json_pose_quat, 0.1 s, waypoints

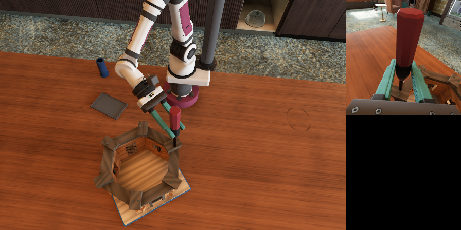R 364 16 299, 59 70 -42, 76 -65 0, 30. Camera 707 46 936, -53 -6 -85, -12 99 0
{"arm": {"position": [0.364, 0.016, 0.299], "rotation": [0.229, -0.764, -0.353, -0.489], "gripper": 0.030}}

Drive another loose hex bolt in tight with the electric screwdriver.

{"arm": {"position": [0.364, 0.016, 0.296], "rotation": [0.227, -0.765, -0.355, -0.488], "gripper": 0.000}}
